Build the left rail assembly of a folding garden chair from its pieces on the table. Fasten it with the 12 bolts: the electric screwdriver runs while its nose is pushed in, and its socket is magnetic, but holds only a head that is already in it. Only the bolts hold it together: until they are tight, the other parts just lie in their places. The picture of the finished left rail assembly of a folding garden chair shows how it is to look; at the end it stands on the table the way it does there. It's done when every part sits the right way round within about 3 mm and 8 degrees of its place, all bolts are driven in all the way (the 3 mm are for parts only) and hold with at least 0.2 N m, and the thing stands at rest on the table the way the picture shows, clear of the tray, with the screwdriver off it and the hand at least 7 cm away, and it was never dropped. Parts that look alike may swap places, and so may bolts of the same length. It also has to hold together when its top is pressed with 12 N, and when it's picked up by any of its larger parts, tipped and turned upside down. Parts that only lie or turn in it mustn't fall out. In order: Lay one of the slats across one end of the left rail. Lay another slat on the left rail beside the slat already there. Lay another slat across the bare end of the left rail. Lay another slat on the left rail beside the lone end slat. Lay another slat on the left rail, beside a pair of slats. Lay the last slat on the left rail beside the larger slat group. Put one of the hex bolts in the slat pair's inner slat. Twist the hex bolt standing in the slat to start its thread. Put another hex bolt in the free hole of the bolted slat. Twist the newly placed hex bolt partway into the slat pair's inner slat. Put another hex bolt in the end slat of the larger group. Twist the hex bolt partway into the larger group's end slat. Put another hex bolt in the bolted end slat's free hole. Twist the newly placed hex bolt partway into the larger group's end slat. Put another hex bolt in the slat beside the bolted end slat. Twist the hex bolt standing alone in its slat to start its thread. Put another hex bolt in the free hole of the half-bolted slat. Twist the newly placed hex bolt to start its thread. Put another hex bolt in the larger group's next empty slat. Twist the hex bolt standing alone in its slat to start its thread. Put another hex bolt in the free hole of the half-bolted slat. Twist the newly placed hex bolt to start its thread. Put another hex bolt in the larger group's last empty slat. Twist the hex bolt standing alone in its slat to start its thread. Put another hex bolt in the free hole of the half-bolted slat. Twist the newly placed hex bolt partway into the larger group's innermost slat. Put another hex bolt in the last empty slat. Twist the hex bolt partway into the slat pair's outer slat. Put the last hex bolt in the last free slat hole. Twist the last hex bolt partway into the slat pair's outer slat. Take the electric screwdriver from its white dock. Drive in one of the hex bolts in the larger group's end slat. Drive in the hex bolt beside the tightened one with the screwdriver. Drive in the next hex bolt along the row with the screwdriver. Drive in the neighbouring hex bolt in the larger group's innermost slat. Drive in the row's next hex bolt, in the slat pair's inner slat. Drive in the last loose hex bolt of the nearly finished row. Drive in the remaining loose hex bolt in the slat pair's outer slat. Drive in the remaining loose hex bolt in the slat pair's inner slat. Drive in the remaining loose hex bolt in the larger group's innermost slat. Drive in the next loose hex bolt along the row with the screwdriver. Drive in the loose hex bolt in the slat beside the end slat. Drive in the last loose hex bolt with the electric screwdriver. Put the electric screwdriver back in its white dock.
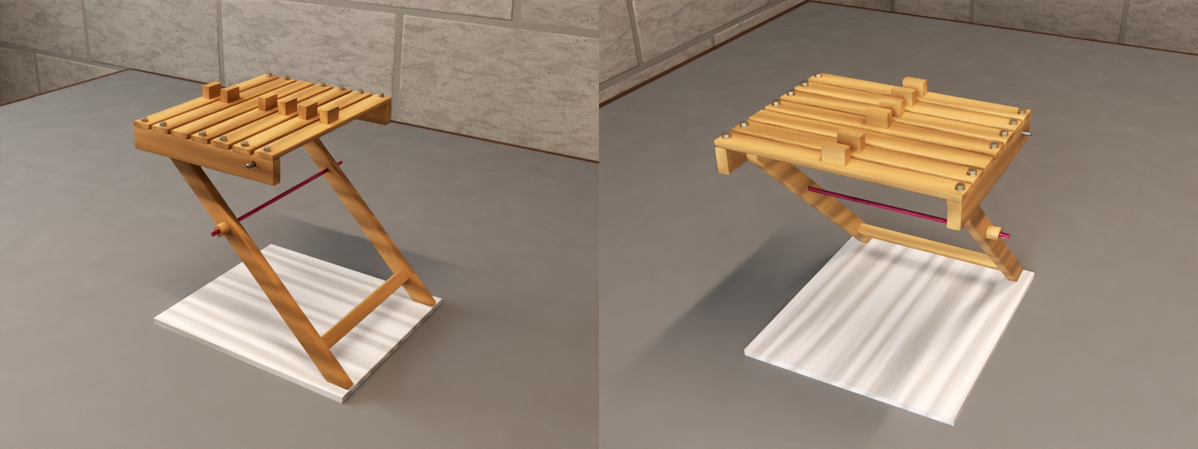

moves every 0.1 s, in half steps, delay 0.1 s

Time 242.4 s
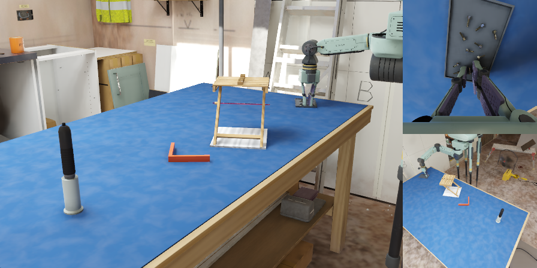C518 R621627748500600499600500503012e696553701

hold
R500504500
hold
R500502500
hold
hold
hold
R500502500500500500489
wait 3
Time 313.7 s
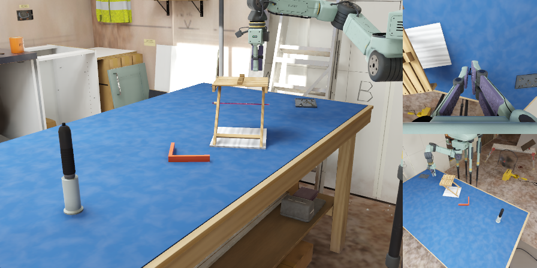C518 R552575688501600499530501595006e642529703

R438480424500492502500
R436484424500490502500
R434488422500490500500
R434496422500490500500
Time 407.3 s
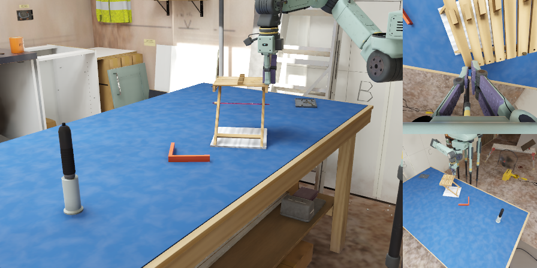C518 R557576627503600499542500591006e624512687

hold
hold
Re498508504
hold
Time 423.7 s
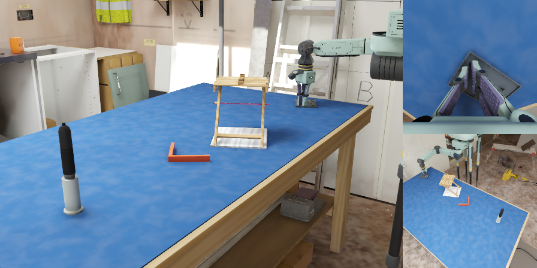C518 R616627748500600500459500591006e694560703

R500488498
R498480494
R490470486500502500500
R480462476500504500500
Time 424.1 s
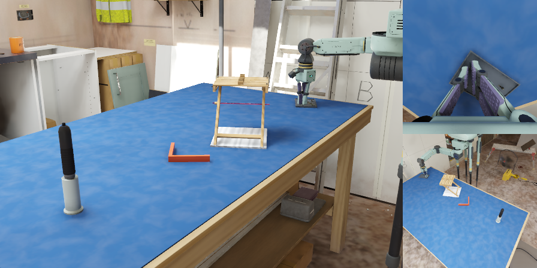C518 R616624747500600500460500591006e694558702

R464456460500506500500
R448450448498508500500
R438450440498510500500
R436452436498512500500
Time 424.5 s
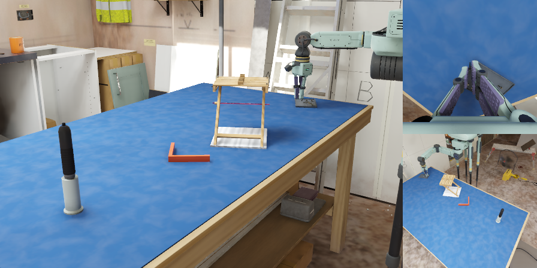C518 R609616739500600500463500593006e692553703

R434452432500512500500
R434452432500512500500
R436450430500512500500
R440448430498512500500
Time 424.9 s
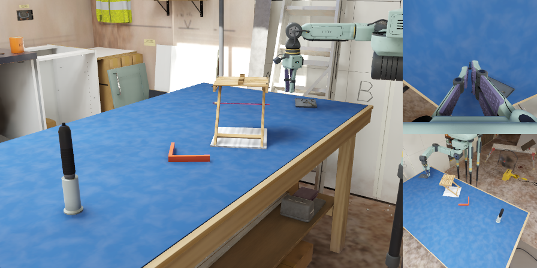C518 R593604724500600500473500596006e680545706

R440448432498512500500
R438448434498512500500
R432446432500512500500
R432448434500512500500
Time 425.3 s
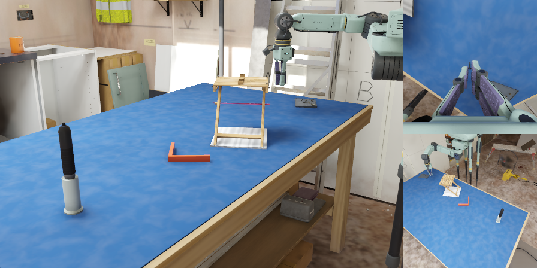C518 R582594711500600500480501598006e671539706

R430446432500512500500
R434448432500512500500
R434448430500512502500
R436448428500512502500
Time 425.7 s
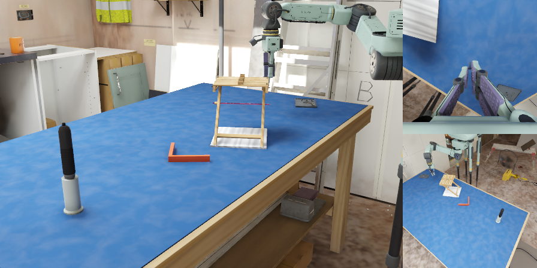C518 R567583697501600500489500599006e656531705

R436452430500512500500
R434456428498512500500e418494484
R432468426498512500500e414510486
R430480426500514502500
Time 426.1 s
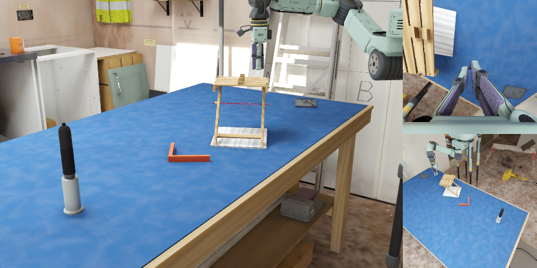C518 R553572682501600500498500600006e640525701

R430490426500514502500
R426498420500514500500
R432502426500512500500
R440502434500510502500
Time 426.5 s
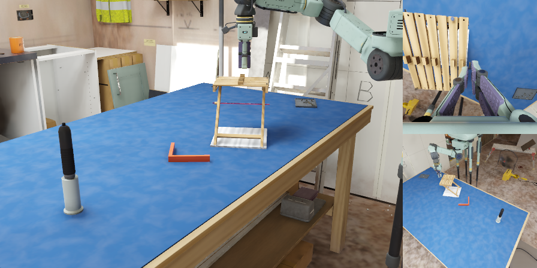C518 R536570664502600499509500600006e618524692

R454500450500508502500
R468498466500506502500
R482498480
hold
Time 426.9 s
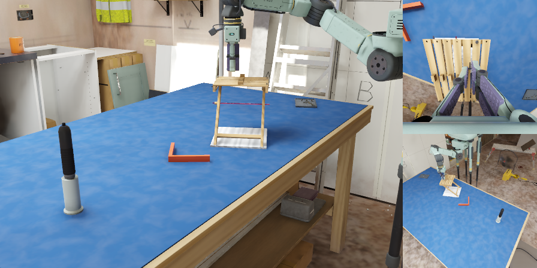C518 R527570654501600500515500599006e609524687

hold
hold
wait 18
R500502502
R500504504500498500500
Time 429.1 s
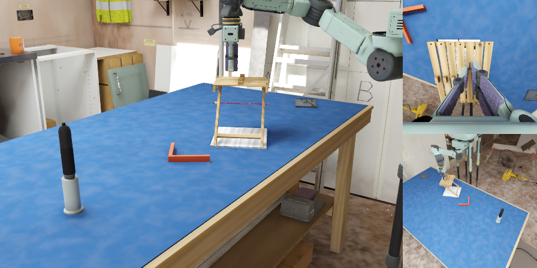C518 R527570654500600500515500599006e610524687

R500510508500496500500
R500516512500494500500
R502518512500494500500
R504518510500496500500
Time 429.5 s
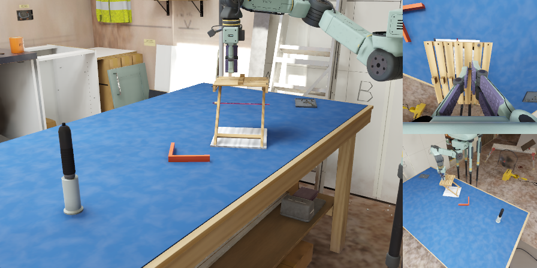C518 R527572656500600499512500599006e610525689

R502514506
R502512502500498500500
R500510500
R500508498
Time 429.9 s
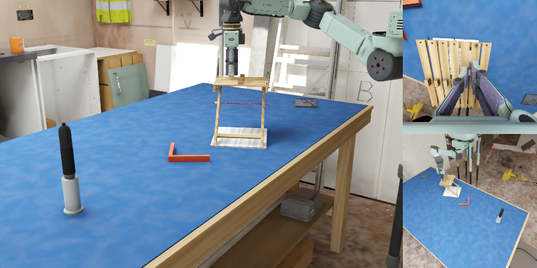C518 R528575657500600500510500600006e611526690

hold
R502502500498500500514
R502500500498500500506
R500500500500500500500
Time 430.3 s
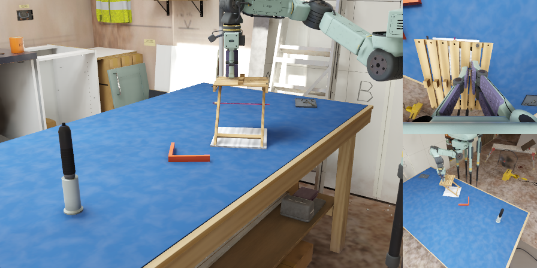C518 R528576657500600499510501600008e611527690

hold
hold
hold
hold
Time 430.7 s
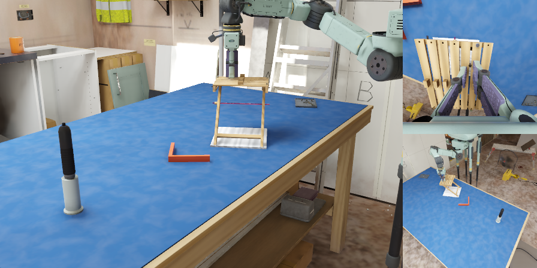C518 R528576657500600499510501600013e611527690

hold
hold
hold
hold
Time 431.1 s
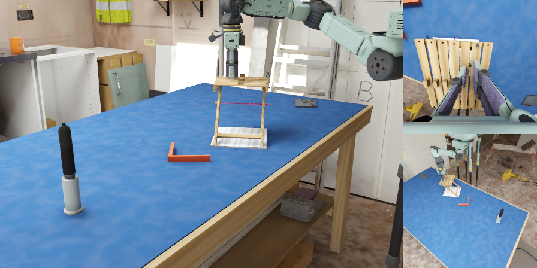C518 R528576657500600499510501600013e611527690

hold
hold
hold
hold
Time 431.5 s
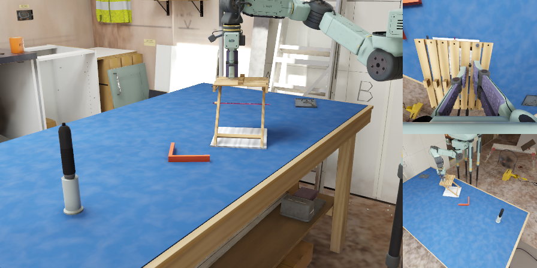C518 R528576657500600499510501600013e611527690

hold
R500498500
R500496500
R500492500500498500500
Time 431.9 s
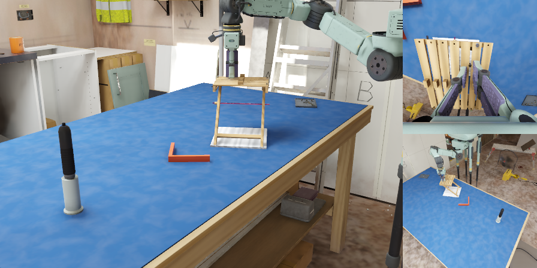C518 R528576657500600499510501600013e611527690

R500492502500490500500
R498492502500478500500
R498494502500462500500
R496496502500446500500
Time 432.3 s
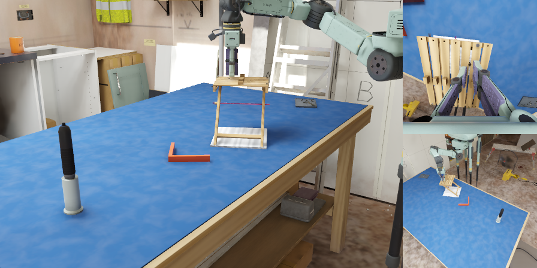C518 R528574657500600499498501600013e610527690

R496500504500434500500
R496500504500426500500
R496500504500424500500
R494500504502420500500
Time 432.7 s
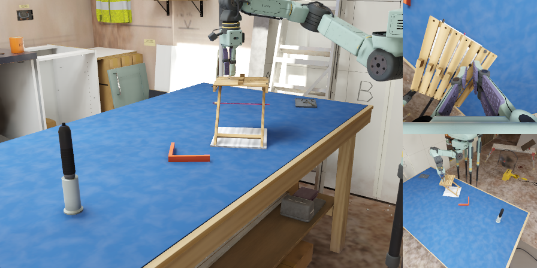C518 R527574658501600499451501587013e609531690

R496502504502420500500
R496502504500422500500
R496502504500426500500
R498502502500436500500
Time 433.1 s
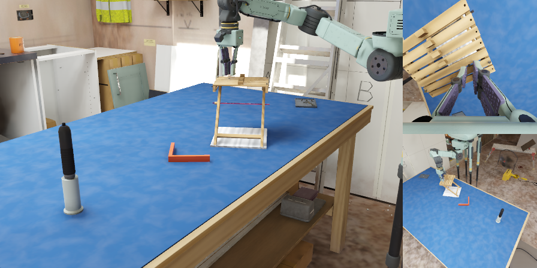C518 R526574658501600500412501547013e607534691

R498500502500450500500
R498498502500468500500
R498500500500482500500
R500500500500492500500
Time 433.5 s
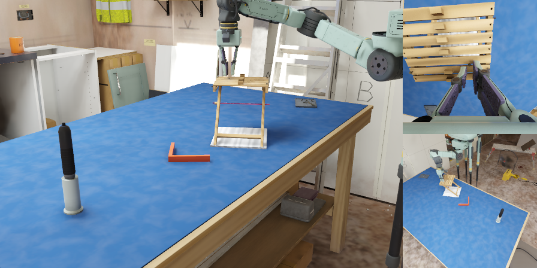C518 R525574659501600500402501518013e606535691

hold
hold
hold
hold
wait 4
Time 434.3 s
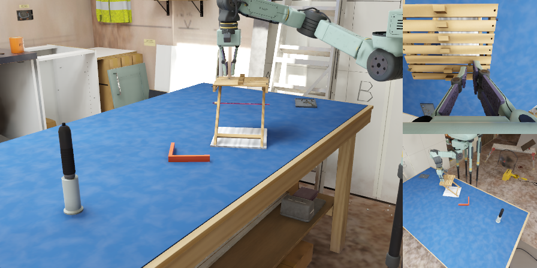C518 R525574659501600500401501515013e606535691

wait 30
R500504500
R500508500500500502500
R502510500
R502510500
R500510500
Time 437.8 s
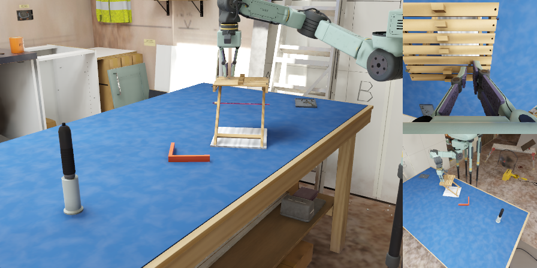C518 R526575659500600500401500515013e607536692

R500510500
R500506500
R500504500
hold
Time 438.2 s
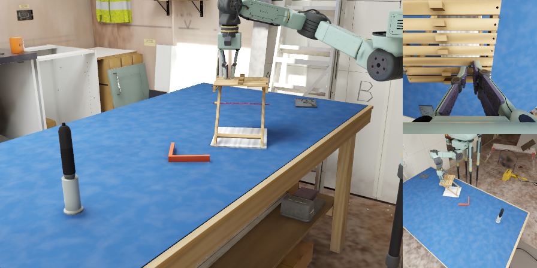C518 R526577659500600500401500515013e607537692

hold
hold
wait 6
R500504500502500500488
hold
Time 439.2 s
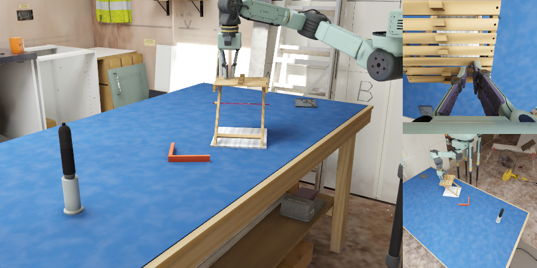C518 R526577659500600500401500515013e607537692

hold
hold
hold
hold
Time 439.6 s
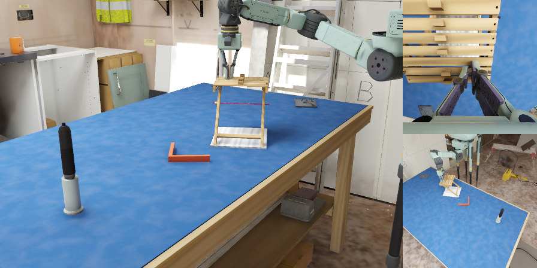C518 R525577659499600501401499515006e607537692

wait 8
R502500500
R502494500
R500488500
R500484500
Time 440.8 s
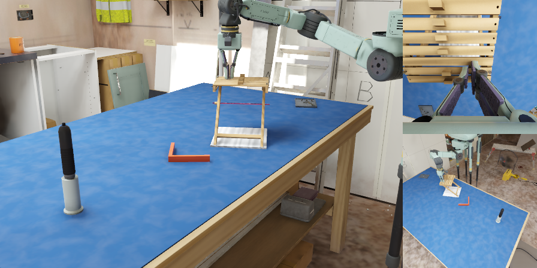C518 R526576659500600501401500515006e607536692

R500486500
R500486500
R496482494500498500500
R490478484500492500500
